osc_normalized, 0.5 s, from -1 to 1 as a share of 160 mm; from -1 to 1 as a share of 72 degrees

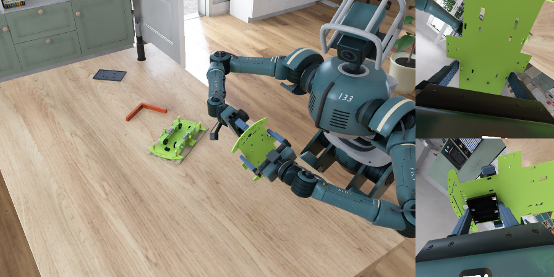R 443 -7 237, -1 100 0, -50 0 -87, 58. L 440 10 212, 1 -100 0, 86 1 -50, 110. Base. Camera 1114 763 1017, -43 -66 -61, -84 54 0

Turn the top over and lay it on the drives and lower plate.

[0.016, -0.079, 0.018, -0.017, 0.007, 0.000, 0.13, -0.006, 0.323, -0.009, 0.013, -0.008, -0.003, -1.00, 0.000, 0.000, 0.000]
